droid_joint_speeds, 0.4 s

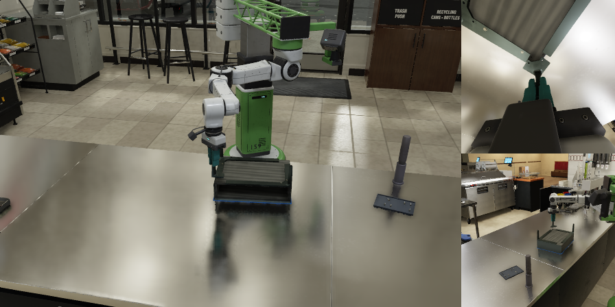R joints 80 92 -93 75 93 -88 -115, 754 -487 172, 0 0 -100, 94 35 0, 9. Torso joints 352. Base. Camera 2193 -878 965, -85 27 -45, 31 95 -1

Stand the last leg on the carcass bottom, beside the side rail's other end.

[-0.03, -0.02, -0.08, -0.05, 0.01, 0.07, -0.07, 1.00, -0.006, 0.000, 0.000, 0.000]
